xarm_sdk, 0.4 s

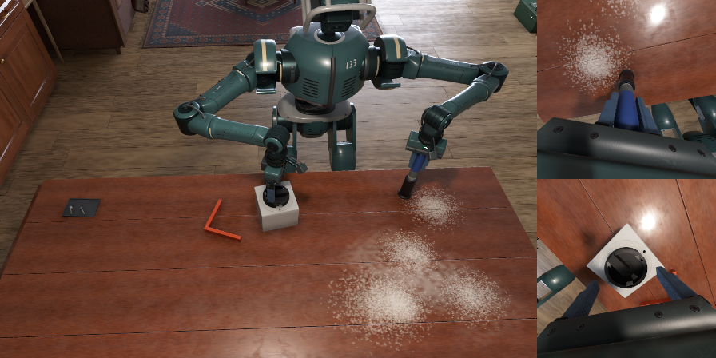R 409 -199 157, 0 -1 -100, 94 -35 0, 100. L 352 278 160, -1 0 -100, -44 -90 0, 29. Base. Camera 1185 -261 1121, -64 3 -77, 6 100 -1
right.set_servo_cartesian([408.7, -198.6, 157.3, -180.0, 0.4, 69.6])
right.set_gripper_position(769)
left.set_servo_cartesian([352.4, 277.9, 160.3, 180.0, 0.3, -25.9])
left.set_gripper_position(226)
base.move(0.0, 0.0, 0.0)

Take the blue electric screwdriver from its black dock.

right.set_servo_cartesian([407.9, -198.4, 180.8, -180.0, 0.3, 69.6])
left.set_servo_cartesian([352.2, 277.4, 219.8, 179.9, 0.2, -26.0])
left.set_gripper_position(4)
base.move(0.0, -0.1, 0.0)
